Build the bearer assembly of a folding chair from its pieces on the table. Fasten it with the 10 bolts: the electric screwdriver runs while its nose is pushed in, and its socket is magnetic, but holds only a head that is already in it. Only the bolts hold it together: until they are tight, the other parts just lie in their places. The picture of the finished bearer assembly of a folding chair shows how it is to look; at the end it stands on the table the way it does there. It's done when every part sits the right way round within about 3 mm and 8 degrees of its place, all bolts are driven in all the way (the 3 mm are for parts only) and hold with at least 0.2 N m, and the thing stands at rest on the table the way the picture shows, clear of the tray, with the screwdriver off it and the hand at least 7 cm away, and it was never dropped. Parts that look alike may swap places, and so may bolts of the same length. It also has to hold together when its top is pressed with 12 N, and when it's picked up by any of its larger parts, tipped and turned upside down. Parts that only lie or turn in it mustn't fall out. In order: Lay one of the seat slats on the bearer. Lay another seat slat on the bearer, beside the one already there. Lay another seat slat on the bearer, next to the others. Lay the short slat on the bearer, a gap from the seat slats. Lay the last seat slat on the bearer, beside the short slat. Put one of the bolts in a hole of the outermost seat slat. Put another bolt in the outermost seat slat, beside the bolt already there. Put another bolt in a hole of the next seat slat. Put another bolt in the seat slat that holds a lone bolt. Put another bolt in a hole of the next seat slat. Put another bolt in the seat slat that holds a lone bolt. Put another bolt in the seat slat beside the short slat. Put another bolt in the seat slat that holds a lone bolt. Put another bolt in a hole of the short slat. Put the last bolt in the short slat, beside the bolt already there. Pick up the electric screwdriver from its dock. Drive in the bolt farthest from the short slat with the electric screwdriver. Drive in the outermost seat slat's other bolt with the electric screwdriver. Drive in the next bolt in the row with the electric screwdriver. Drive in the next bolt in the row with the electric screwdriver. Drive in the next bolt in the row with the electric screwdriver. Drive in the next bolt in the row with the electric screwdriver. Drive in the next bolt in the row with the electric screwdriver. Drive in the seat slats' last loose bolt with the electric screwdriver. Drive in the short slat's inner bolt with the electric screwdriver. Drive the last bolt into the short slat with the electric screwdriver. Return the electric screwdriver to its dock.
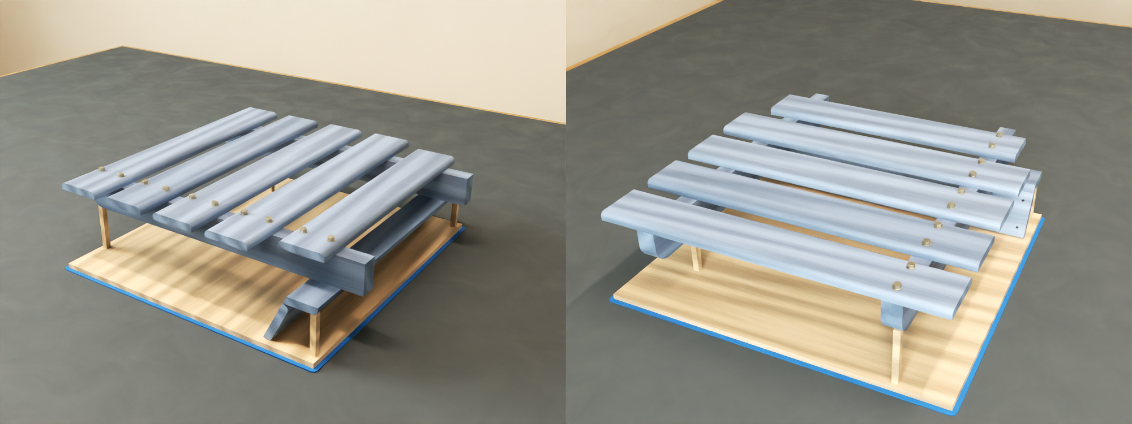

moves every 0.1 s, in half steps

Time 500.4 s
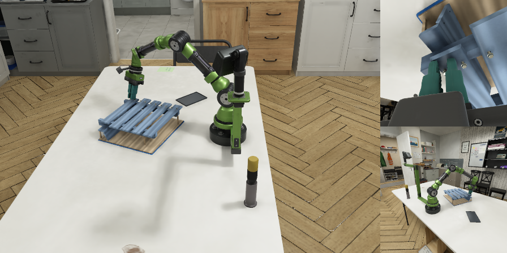C532 R416722680479595479571500430011e482637645

hold
hold
hold
hold
hold
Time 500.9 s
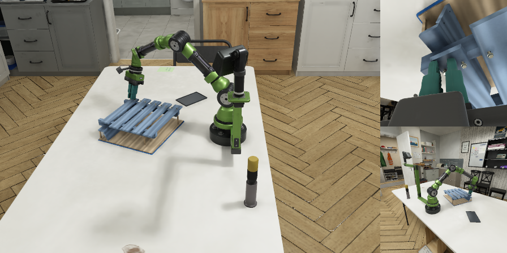C532 R416722680479595479571500430011e482637645

hold
hold
hold
hold
